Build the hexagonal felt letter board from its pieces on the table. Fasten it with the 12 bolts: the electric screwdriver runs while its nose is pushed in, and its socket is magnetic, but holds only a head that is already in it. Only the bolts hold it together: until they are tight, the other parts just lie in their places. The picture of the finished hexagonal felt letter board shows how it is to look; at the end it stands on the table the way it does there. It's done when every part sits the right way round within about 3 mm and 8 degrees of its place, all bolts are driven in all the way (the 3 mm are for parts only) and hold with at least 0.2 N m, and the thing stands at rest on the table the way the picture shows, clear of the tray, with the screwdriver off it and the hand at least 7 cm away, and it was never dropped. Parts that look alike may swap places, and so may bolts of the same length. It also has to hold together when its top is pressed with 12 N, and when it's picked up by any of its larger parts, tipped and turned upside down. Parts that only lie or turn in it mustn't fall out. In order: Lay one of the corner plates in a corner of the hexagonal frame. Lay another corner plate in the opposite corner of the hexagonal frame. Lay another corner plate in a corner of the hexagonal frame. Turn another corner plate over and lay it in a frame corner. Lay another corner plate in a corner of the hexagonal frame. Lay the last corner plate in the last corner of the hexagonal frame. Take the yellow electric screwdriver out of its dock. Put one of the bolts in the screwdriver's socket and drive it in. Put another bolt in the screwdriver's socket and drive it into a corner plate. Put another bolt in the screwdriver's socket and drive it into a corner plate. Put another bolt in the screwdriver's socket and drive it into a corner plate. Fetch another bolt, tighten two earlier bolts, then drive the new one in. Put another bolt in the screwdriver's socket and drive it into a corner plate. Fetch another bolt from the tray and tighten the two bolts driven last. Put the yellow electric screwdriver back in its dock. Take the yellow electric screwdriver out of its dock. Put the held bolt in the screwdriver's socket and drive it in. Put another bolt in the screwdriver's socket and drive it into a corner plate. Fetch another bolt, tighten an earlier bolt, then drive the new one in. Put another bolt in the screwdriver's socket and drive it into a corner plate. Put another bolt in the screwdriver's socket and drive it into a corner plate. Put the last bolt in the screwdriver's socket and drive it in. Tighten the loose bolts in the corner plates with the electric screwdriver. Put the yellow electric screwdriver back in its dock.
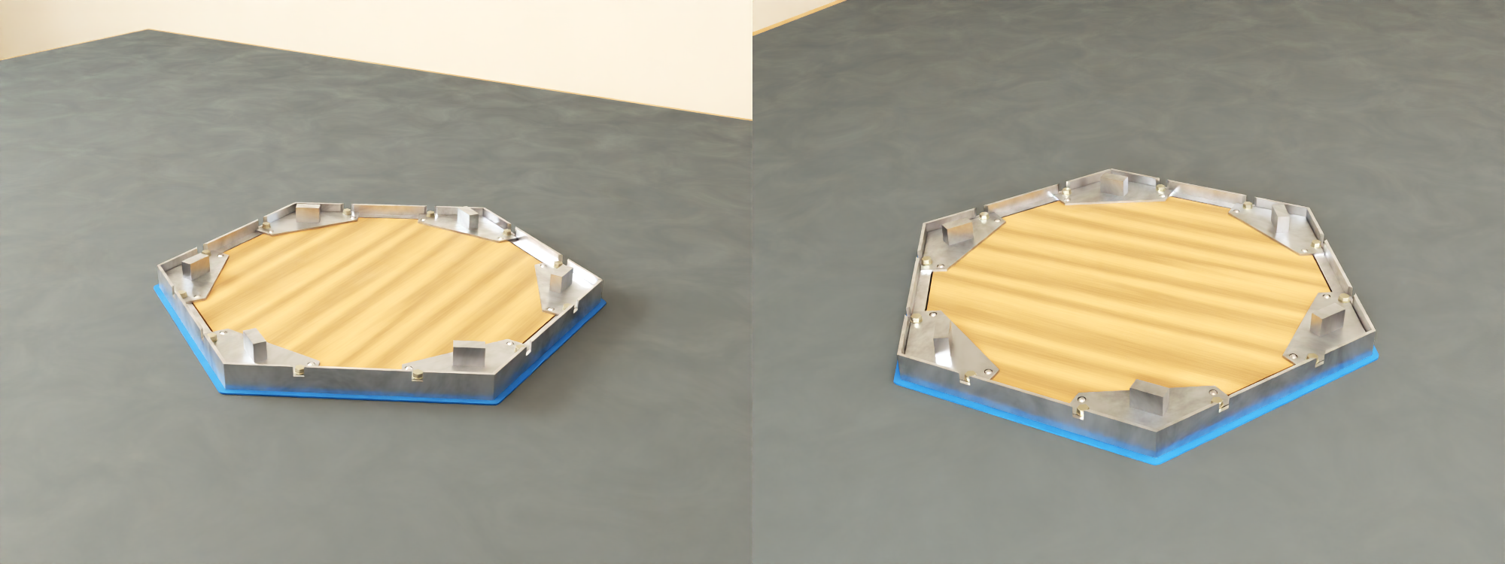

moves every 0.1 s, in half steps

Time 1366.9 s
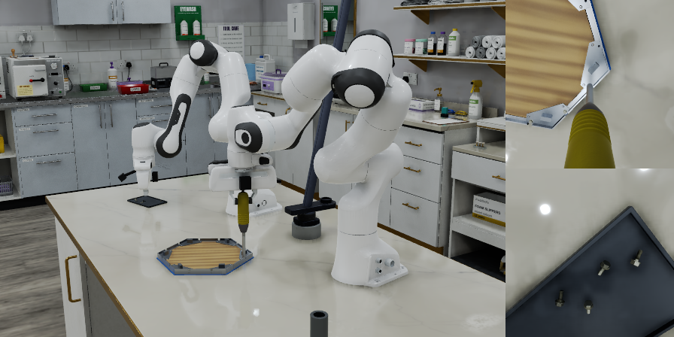C513 R386667850500600500491500600008e459528857 L490628684499600500598501518034e566524609

hold
hold
hold
hold
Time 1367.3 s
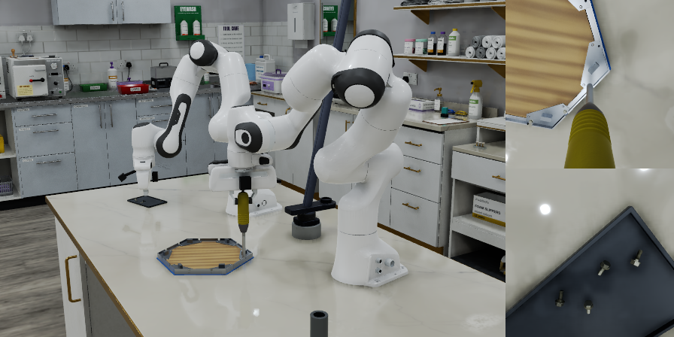C513 R386667850500600500491500600008e459528857 L490628684499600500598501518034e566524609

hold
hold
hold
hold
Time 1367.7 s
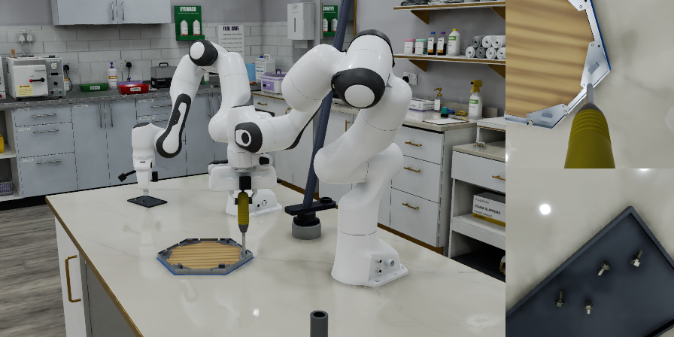C513 R386667850500600500491500600008e459528857 L490628684499600500598501518034e566524609

hold
hold
hold
hold
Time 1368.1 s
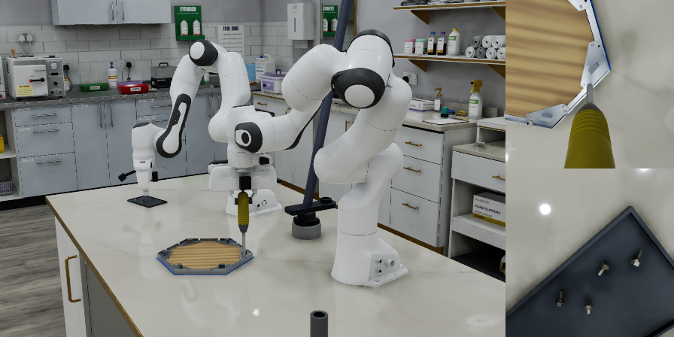C513 R386667850500600500491500600008e459528857 L490628684499600500598501518034e566524609

hold
hold
hold
hold
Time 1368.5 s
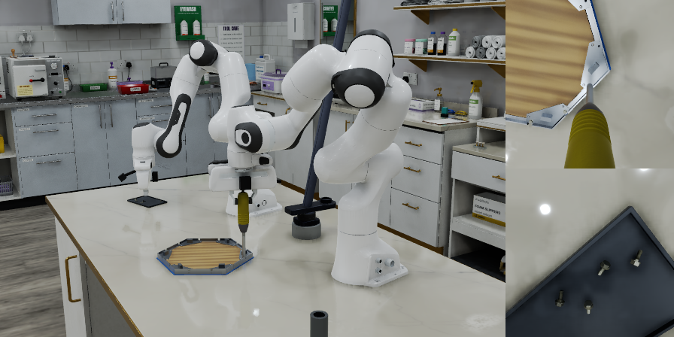C513 R386667850500600500491500600008e459528857 L490628684499600500598501518034e566524609

hold
hold
hold
hold
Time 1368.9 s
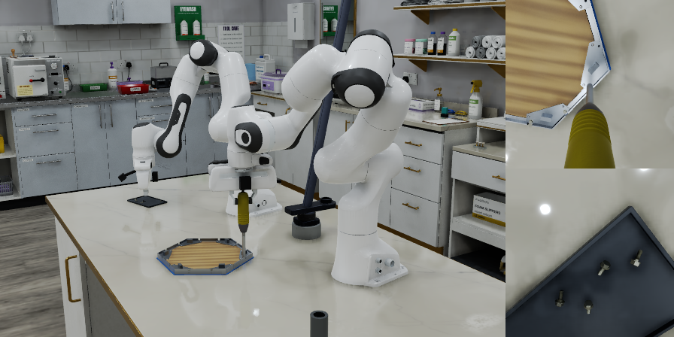C513 R386667850500600500491500600008e459528857 L490628684499600500598501518034e566524609

hold
hold
hold
hold
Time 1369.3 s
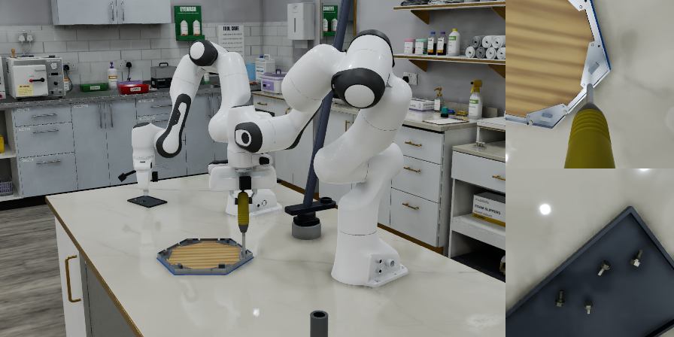C513 R386667850500600500491500600008e459528857 L490628684499600500598501518034e566524609

hold
hold
hold
hold
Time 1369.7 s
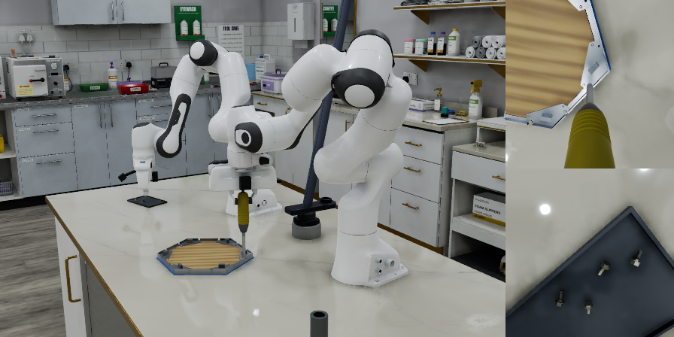C513 R386667850500600500491500600008e459528857 L490628684499600500598501518034e566524609

hold
hold
hold
hold
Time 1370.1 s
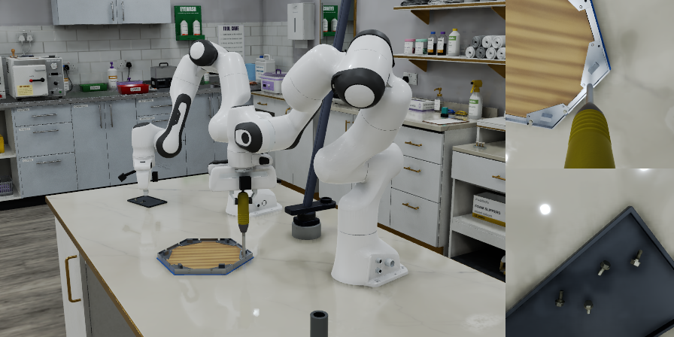C513 R386667850500600500491500600008e459528857 L490628684499600500598501518034e566524609

hold
hold
hold
hold
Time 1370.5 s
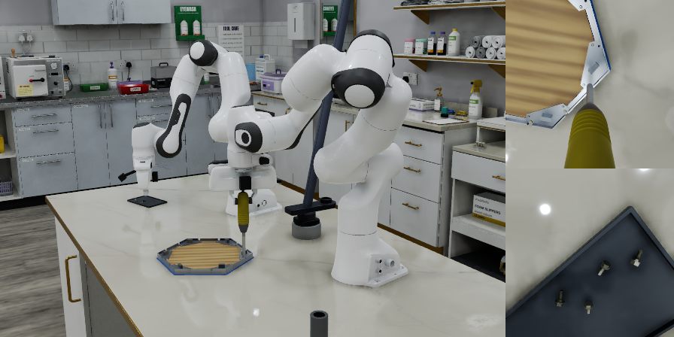C513 R386667850500600500491500600008e459528857 L490628684499600500598501518034e566524609

hold
hold
hold
hold
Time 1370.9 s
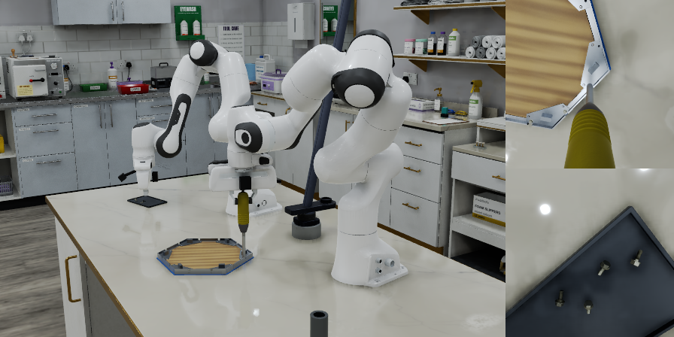C513 R386667850500600500491500600008e459528857 L490628684499600500598501518034e566524609

hold
hold
hold
hold
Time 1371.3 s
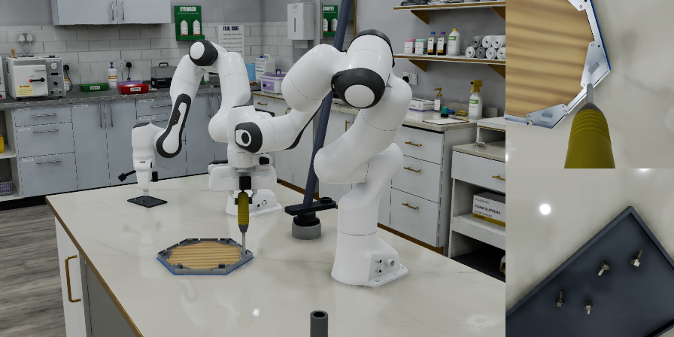C513 R386667850500600500491500600008e459528857 L490628684499600500598501518034e566524609

hold
hold
hold
hold
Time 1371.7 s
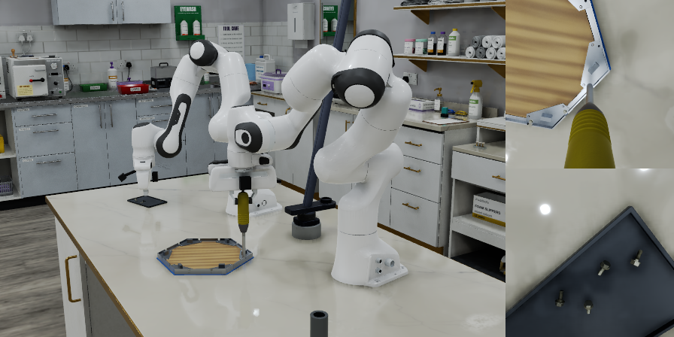C513 R386667850500600500491500600008e459528857 L490628684499600500598501518034e566524609

hold
hold
hold
hold
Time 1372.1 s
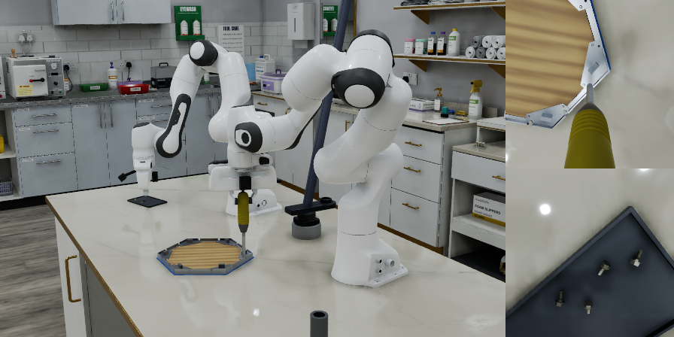C513 R386667850500600500491500600008e459528857 L490628684499600500598501518034e566524609

hold
hold
hold
hold
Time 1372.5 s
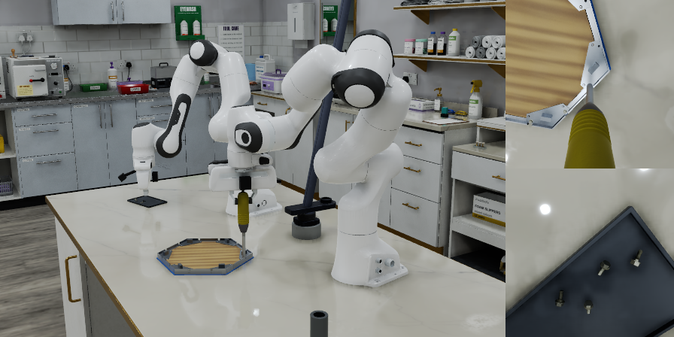C513 R386667850500600500491500600008e459528857 L490628684499600500598501518034e566524609

hold
hold
hold
hold
